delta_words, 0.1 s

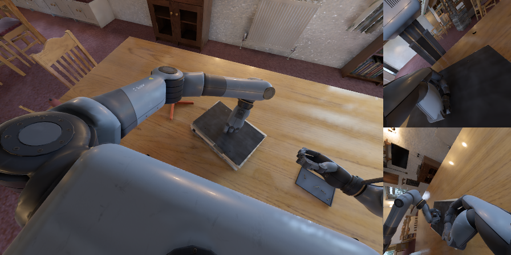R 382 457 125, -96 -5 28, 20 58 79, 0, tips 18 40 108, 24 50 108, 6 44 72, -13 41 64. L 186 581 298, 0 100 -5, 49 4 87, 0, tips 16 -40 108, 25 -55 109, 6 -45 64, -14 -43 56. Base. Head 21 62. Camera 650, 0 88 47, 100 0 0

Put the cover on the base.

R right 0 open 1t500501500i500499500m500500499r500500500 L left 1 down 2 away 1 tipaway 0 open 1t504491495i499508495m500500500r500500500 B500500500
